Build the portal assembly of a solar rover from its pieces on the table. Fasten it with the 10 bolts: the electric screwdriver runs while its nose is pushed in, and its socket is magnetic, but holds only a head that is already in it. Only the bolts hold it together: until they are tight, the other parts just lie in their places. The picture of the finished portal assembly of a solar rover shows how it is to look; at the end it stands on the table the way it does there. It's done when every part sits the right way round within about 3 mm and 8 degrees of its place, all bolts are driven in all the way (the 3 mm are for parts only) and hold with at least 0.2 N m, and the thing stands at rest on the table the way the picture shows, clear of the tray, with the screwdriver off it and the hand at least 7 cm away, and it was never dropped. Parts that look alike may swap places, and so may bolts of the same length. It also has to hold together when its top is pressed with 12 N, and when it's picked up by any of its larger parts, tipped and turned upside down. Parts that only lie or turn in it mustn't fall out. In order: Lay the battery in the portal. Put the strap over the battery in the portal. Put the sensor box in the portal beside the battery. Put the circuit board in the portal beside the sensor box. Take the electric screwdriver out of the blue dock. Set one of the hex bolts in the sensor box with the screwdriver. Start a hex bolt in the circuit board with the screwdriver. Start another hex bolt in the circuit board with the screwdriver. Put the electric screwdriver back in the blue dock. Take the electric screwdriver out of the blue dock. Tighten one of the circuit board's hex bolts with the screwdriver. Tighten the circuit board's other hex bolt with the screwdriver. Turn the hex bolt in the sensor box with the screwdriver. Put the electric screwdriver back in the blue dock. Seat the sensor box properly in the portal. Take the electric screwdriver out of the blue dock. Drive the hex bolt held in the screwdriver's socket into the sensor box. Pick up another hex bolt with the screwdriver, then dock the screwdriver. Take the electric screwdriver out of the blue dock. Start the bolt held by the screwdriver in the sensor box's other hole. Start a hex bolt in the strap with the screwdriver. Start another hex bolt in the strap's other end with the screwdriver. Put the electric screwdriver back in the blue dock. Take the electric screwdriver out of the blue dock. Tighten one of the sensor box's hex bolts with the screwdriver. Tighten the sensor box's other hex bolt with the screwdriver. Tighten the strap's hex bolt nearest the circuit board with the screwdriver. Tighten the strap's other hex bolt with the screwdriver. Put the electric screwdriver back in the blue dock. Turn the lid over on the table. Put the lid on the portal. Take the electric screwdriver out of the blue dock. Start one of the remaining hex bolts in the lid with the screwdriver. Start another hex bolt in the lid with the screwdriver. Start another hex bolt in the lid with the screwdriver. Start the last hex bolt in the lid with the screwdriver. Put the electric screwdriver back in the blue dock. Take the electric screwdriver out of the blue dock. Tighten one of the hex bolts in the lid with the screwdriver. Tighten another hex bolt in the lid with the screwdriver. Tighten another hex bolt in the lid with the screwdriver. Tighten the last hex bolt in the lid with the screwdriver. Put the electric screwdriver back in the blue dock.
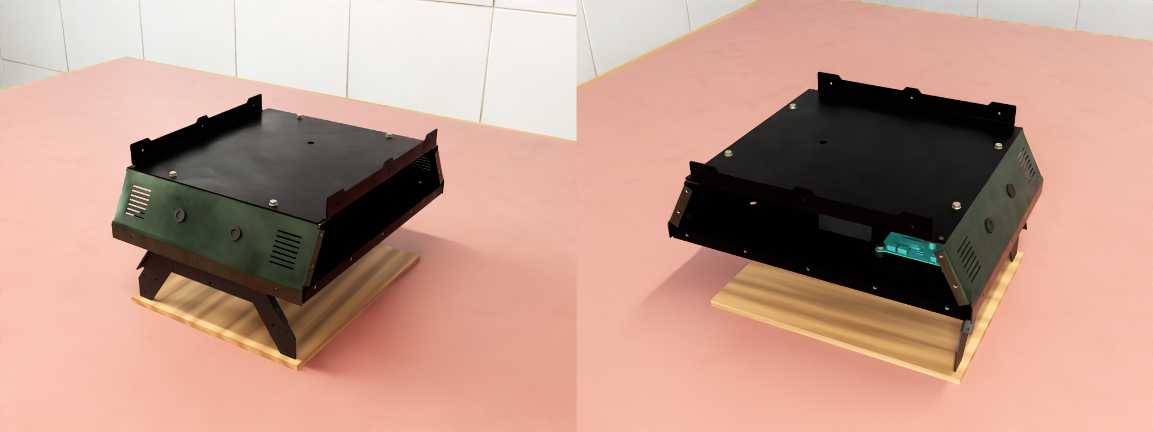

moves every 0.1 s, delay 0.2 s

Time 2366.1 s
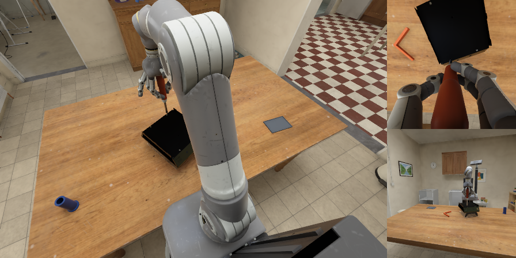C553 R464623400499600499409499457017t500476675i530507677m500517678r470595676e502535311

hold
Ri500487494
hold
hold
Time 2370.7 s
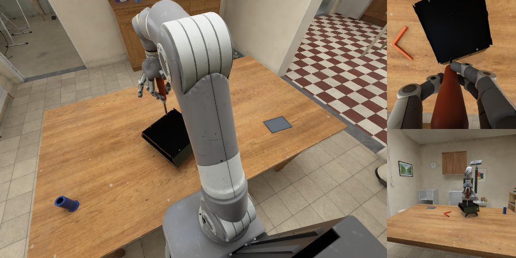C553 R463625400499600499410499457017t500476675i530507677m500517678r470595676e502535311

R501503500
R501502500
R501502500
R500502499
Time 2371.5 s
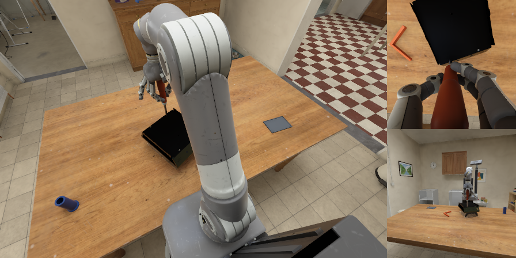C553 R463628400499600499409499457017t500476675i530506677m500517678r470595676e502535312

R500504499
hold
R499503500
R499504500
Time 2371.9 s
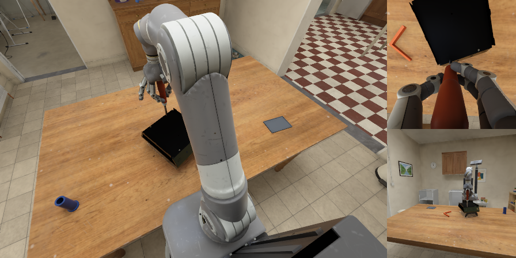C553 R463629400499600499410499457017t500476675i530506677m500517678r470595676e502535312

hold
R500504499
hold
R500503500
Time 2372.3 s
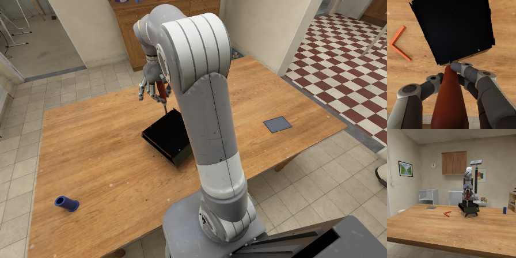C553 R463629400499600499410499457017t500476675i530506677m500517678r470595676e502535312

hold
hold
hold
hold
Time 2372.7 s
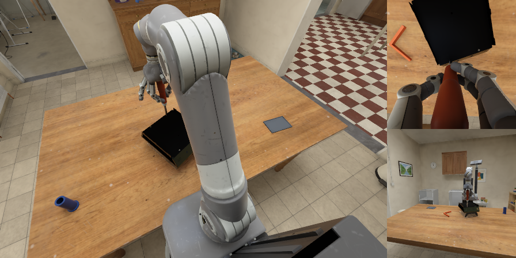C553 R463629400499600499410499457017t500476675i530506677m500517678r470595676e502535312

hold
hold
hold
hold
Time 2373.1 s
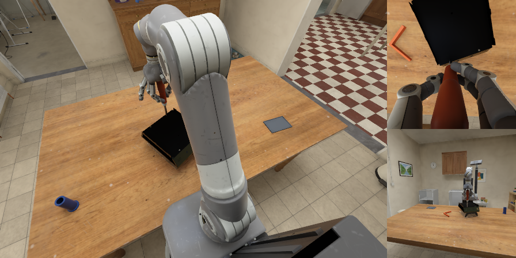C553 R463629400499600499410499457017t500476675i530506677m500517678r470595676e502535312

hold
hold
hold
hold
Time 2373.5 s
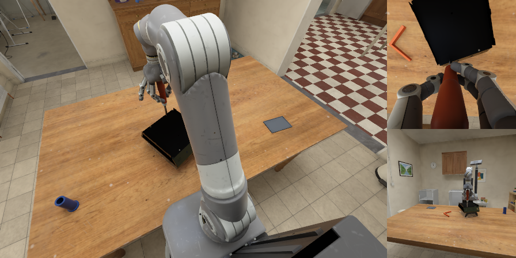C553 R463629400499600499410499457017t500476675i530506677m500517678r470595676e502535312

R500504500
hold
Ri500488494
hold
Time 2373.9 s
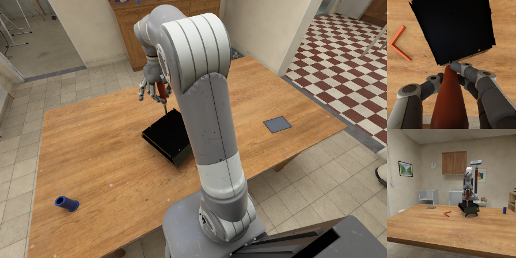C553 R463629400499600499410499457017t500476675i530506677m500517678r470595676e502535313

hold
hold
hold
hold
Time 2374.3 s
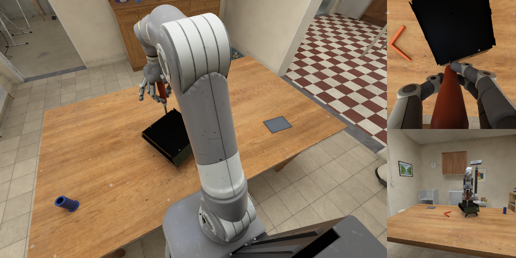C553 R463629400499600499410499457017t500476675i530506677m500517678r470595676e502535313

hold
hold
hold
hold
